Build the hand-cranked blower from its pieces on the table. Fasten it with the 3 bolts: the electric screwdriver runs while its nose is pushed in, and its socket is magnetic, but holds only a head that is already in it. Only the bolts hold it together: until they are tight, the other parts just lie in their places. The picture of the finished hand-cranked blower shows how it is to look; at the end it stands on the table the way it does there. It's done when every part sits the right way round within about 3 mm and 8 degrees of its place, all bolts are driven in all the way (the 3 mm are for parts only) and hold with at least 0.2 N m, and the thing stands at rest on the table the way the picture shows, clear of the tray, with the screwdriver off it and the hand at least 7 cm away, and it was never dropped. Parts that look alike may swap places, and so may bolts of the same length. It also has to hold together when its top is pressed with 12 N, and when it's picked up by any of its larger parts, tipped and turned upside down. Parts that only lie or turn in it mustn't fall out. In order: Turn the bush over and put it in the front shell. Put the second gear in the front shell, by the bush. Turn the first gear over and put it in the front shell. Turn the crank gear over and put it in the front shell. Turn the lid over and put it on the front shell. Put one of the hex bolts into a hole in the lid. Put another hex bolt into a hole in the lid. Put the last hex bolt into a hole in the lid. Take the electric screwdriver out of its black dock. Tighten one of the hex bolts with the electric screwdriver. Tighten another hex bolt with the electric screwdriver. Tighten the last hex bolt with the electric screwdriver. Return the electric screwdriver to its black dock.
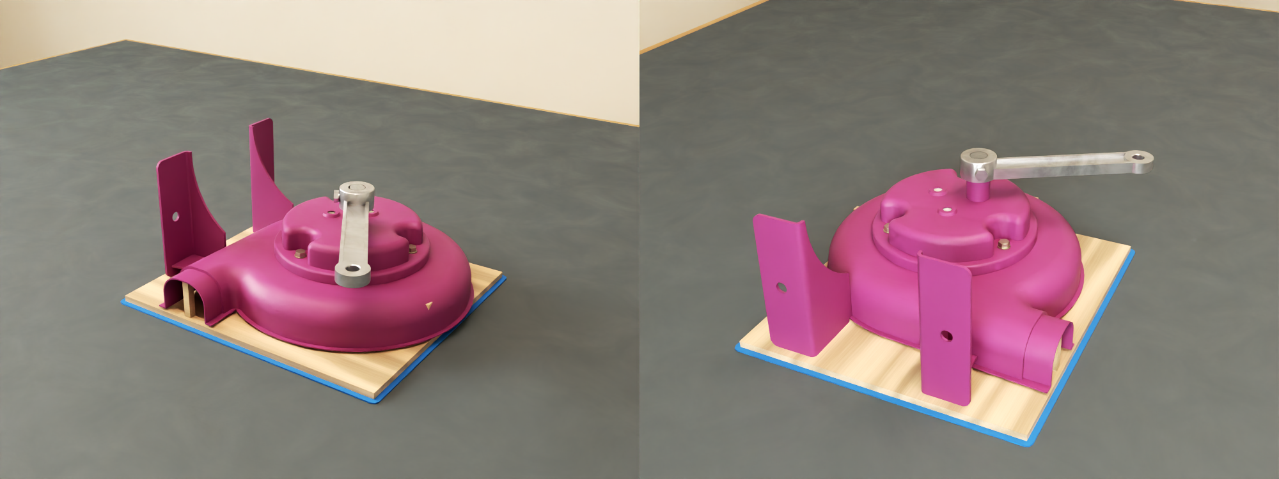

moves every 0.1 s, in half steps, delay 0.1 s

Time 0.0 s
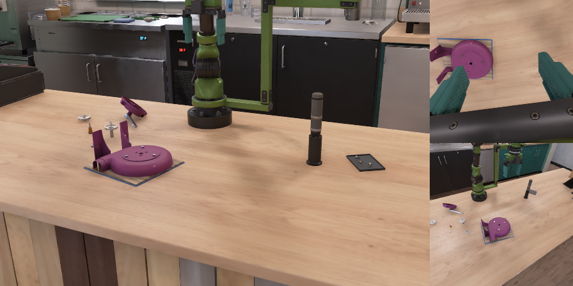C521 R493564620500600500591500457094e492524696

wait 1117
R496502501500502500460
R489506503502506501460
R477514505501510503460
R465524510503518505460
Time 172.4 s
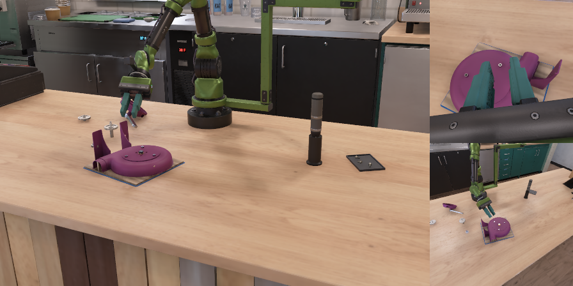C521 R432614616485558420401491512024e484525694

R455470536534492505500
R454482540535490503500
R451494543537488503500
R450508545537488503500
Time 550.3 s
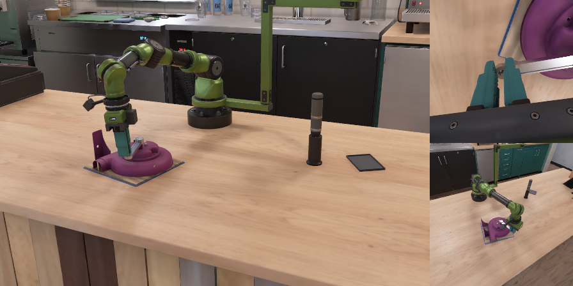C521 R437631574506600499513500599013e449576651

R501496498
R500492500
R499484502
R500476500
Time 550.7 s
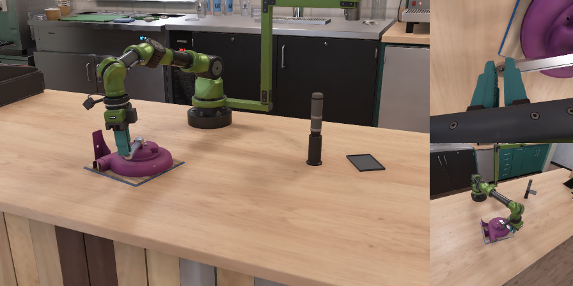C521 R437630574506600499513500599013e449576650

R500470500
R500472500
R500480500
R500488500
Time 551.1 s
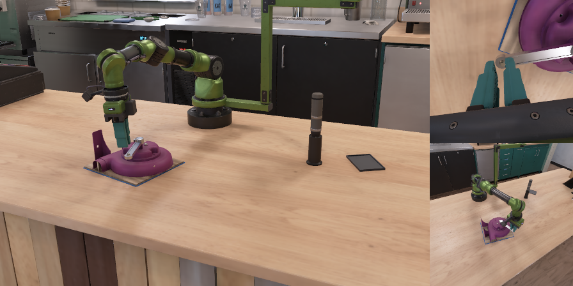C521 R437624574507600499513500599013e451574650

hold
hold
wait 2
Re523480495
hold
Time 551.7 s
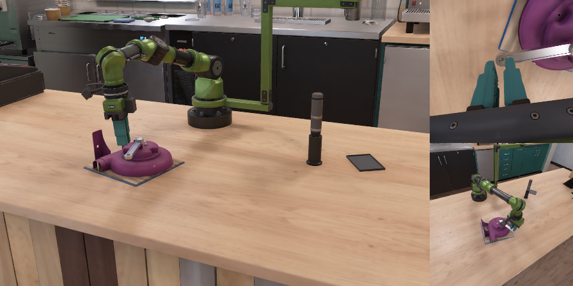C521 R437623574506600499513500599013e452574649

hold
hold
hold
hold
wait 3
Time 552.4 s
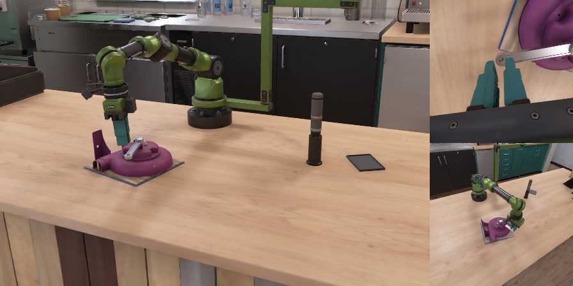C521 R437623574506600499513500599013e455571649

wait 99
R504498499500498500539
R515492500
R533482502500494500500
R554470502500488500500
R573458502499484502500
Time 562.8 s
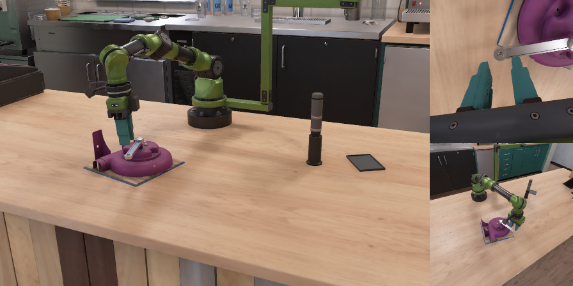C521 R440621574507600499511500599036e455569650

R585454502499482502500
R591452504499482502500
R595454505500480500500
R595458505498478499500
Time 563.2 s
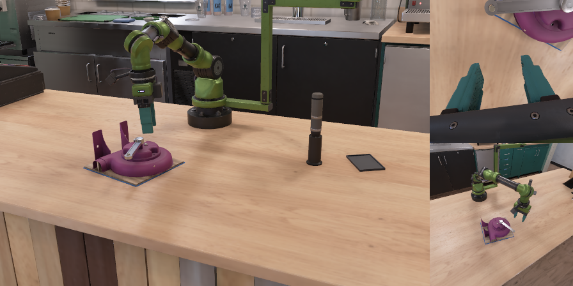C521 R458612574505600499498501600052e461560652

R597462505499478502500
R598464508499480502500e533478502
R601468511500480500500
R601472513500478500500
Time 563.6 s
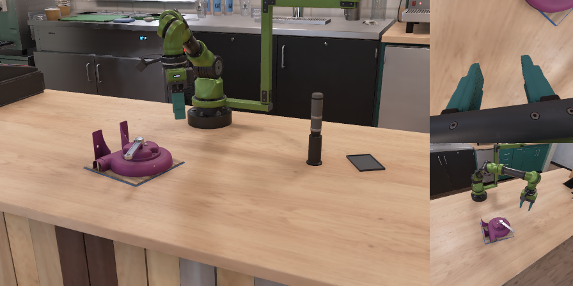C521 R479603576504600499483502598052e469553653

R602472515499478502500
R601474519499478502500
R600476521500478500500
R602480524500478500500
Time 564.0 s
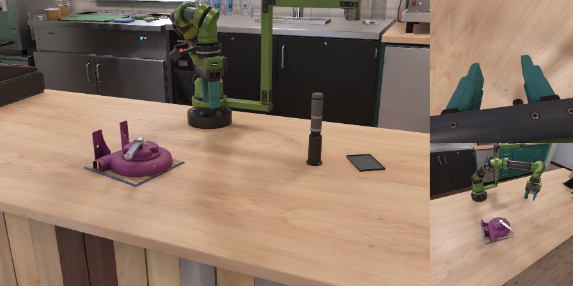C521 R500597579503600499467502594052e477549654

R603484526500478500500
R604486529499478502500
R604488531499478502500
R603490533500478500500e543502497
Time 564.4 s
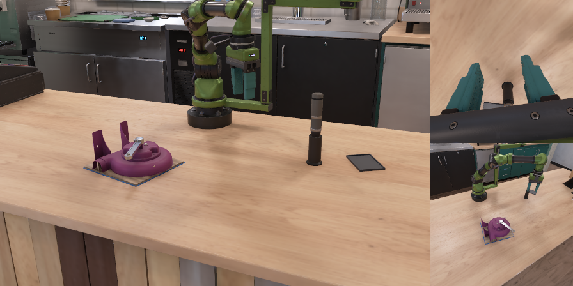C521 R522594585502600500452501588052e487547654

R602496534500476500500
R601502538500476500500
R599506538499476502500
R596512541499478502500
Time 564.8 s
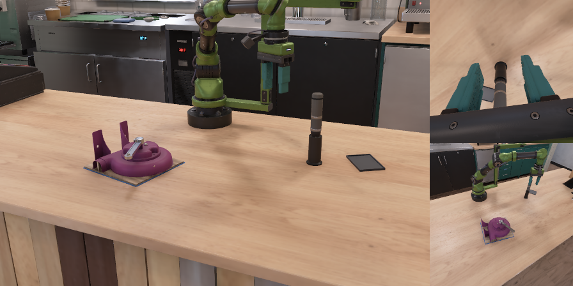C521 R545593592502600500437501578052e497548653

R593518544500478500500
R586520546500478500500
R577520543500480500500
R561516534500486500500
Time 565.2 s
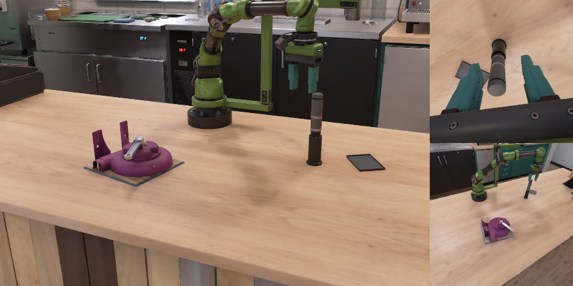C521 R564596601500600500425500566052e508549654

R541510521500490500500e522512496
R524504512
R509502505500498500500
hold
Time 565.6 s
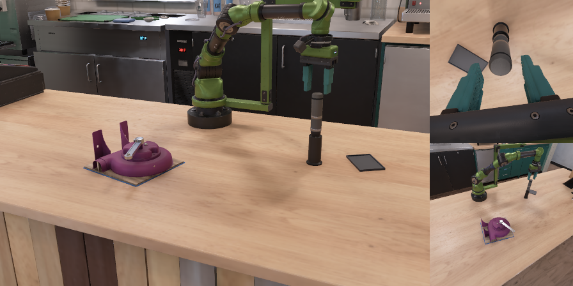C521 R574598607500600500420500560052e513551654

hold
R500500500
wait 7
R500502500
R501514498
R501526498
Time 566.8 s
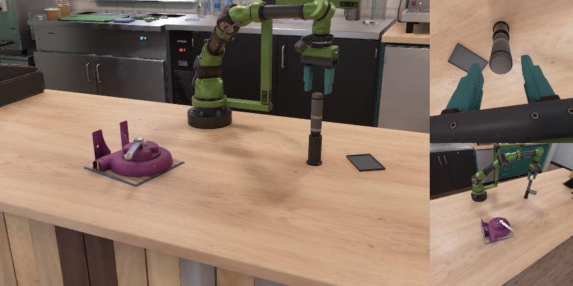C521 R574599607500600500420500560052e513551654

R501536498
R498538499
R498540499
R500540500
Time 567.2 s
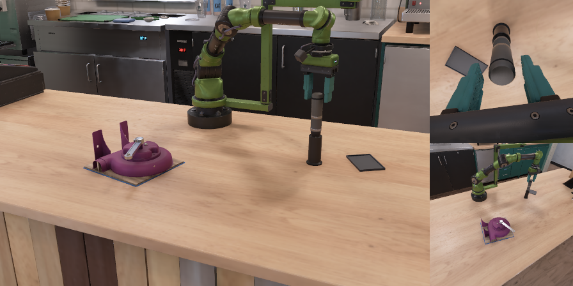C521 R574606607500600500420500560052e511553652

R502542501
R500540500
R500540500
R500536500500500500460
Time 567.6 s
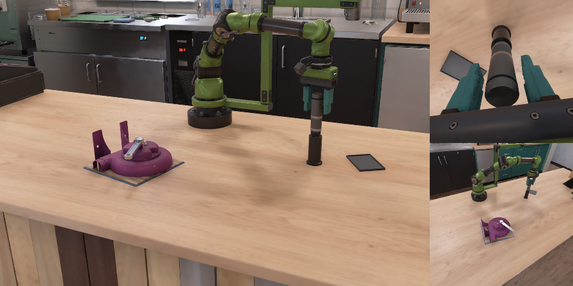C521 R574614607500600500420500560052e510555650

R500522500500500500460
R500506500500500500460
R500500500500500500460
R500500500500500500467
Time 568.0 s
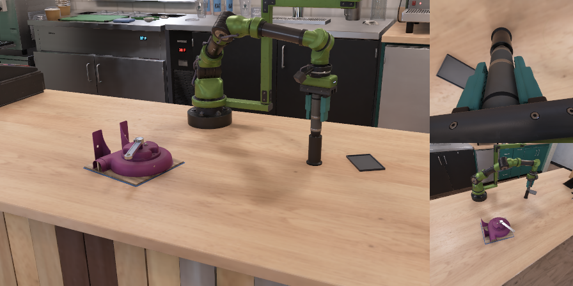C521 R574619607500600500420500560033e509556649

hold
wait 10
Re525468533
hold
hold
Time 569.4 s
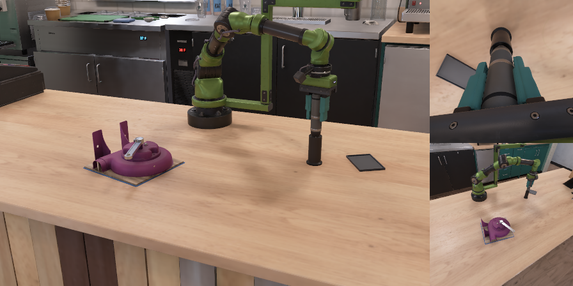C521 R574619607500600500420500560033e511553651

hold
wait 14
R501498498
R501492498
R499482497
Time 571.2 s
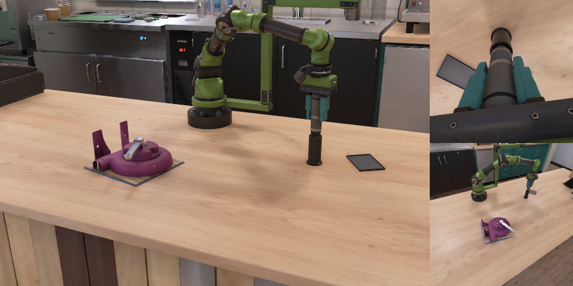C521 R574619607500600500420499560033e513552653

R499470497
R501458498
R503450499
R502448501
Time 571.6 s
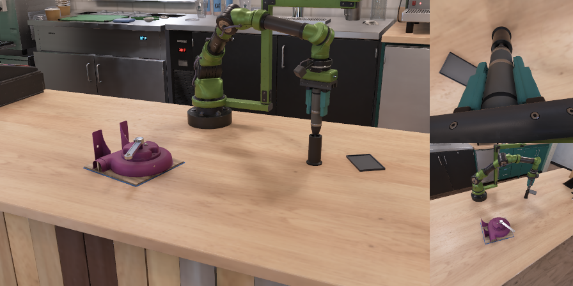C521 R574614606500600500420500560033e513551654

R500448500
R498446499
R496446499
R490448499499502497500
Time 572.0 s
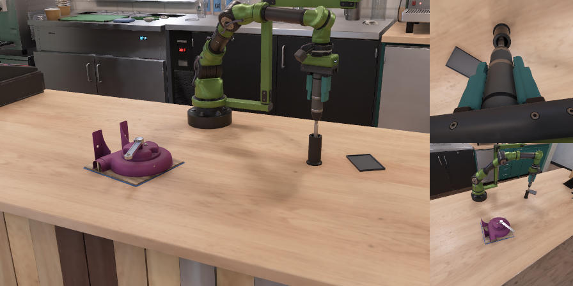C521 R574603606500600500420500560033e515549656

R471456493501506498500
R449464488500512500500
R428474483500518500500
R411482484500522500500
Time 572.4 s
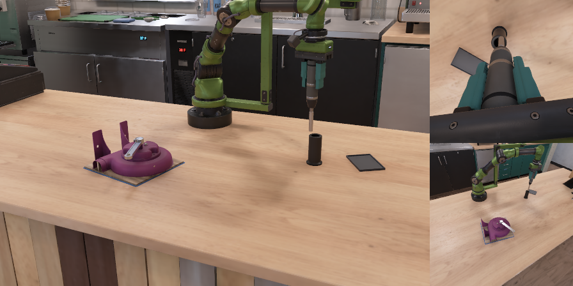C521 R568594605501600500423500563033e512546658

R398486485500526500500
R393486485499526502500
R392488485499526502500
R391490487502526501500
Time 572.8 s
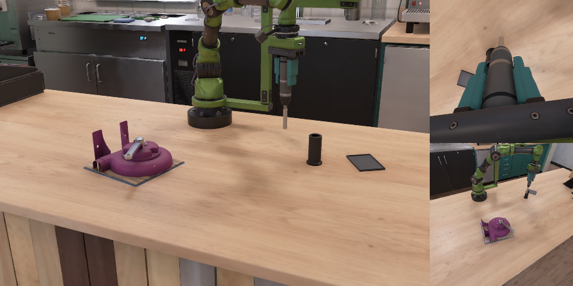C521 R547590601501600500435501576033e500539663

R389492492502528501500
R390494495500528500500e453482529
R394494496500528500500
R394496498499526502500
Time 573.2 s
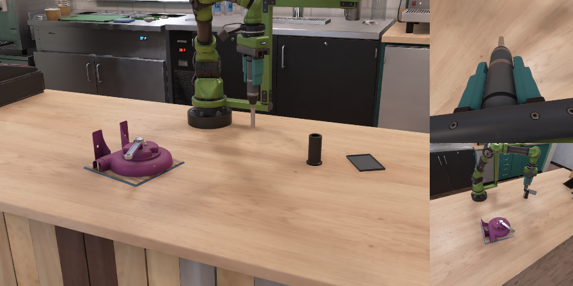C521 R524589599501600500452501588033e489534669

R392498502499526502500
R392500504500528500500
R391502506500528500500
R393504508502528501500
